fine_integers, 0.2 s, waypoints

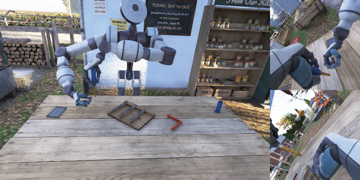R 588 -327 139, 15 99 -8, 97 -16 -16, 0, tips 24 50 133, 28 66 135, 9 55 83. L 607 -299 310, 16 14 -98, -22 97 11, 21, tips 21 -31 153, 34 -74 154, 8 -72 154. Base. Camera 1658 -118 750, -90 10 -43, 9 100 5
58798,-32657,13919,-14481,-10544,-11674,0,2437,5010,13284,2770,6596,13496,852,5456,8291,60690,-29918,30994,-3107,29443,1880,2129,2090,-3133,15257,3354,-7414,15390,813,-7189,15426,0,0,0

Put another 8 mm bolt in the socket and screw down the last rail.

59656,-30213,15199,-14331,-9933,-11776,0,2496,5234,13156,2764,6424,13432,847,5456,8279,60646,-29918,31106,-3105,29446,1872,644,2290,-5724,14460,3114,-6093,14887,831,-6190,15014,-14,8,-1
